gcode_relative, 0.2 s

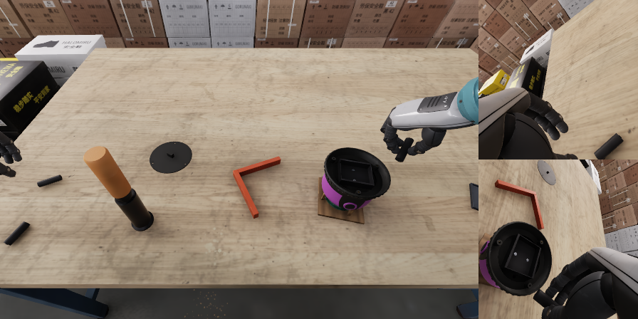R 492 -311 170, 15 -34 -93, 68 72 -16, 9, tips 14 34 124, 24 57 125, 6 58 125. L 517 510 86, 0 0 -100, -89 -45 0, 30, tips 15 -24 124, 24 -69 126, 7 -70 125. Base. Head 0 50. Camera 190 0 493, 64 0 -77, 0 -100 0

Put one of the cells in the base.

T1 G91 G1 X-3.9 Y15.5 Z-1.2 A-1.7 B3.4 C6.6 S0.0
T2 G91 G1 X0.0 Y0.0 Z0.0 A0.0 B0.0 C0.0 S29.6
